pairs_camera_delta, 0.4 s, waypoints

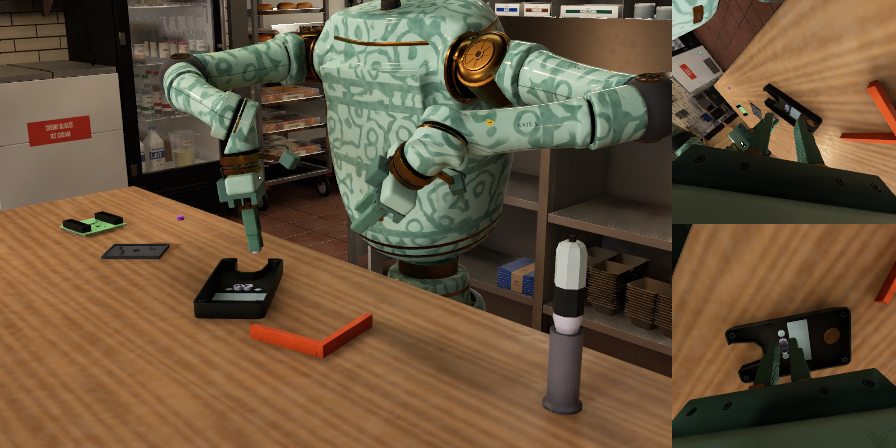R -135 31 1388, 14 97 21, -4 21 -98, 15. L 40 -13 1280, -52 51 68, -15 73 -67, 30. Base. Camera 1266, -2 -96 -28

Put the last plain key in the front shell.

R: position x=+3 y=+49 z=+16 rotation rx=+4.5 ry=+0.7 rz=+7.1 grip=-15 | L: position x=+0 y=+0 z=+0 rotation rx=+0.0 ry=+0.0 rz=+0.0 | base forward=+0 left=+0 turn_left=+0.0
